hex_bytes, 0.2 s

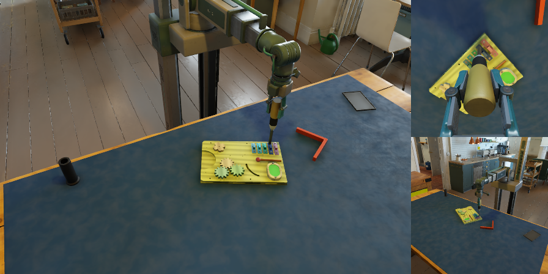R 251 686 887, 1 100 0, 72 -1 -69, 34. Base. Camera 872, 0 67 74, 100 0 0

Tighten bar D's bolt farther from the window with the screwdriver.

800800800800800800BEC800800800
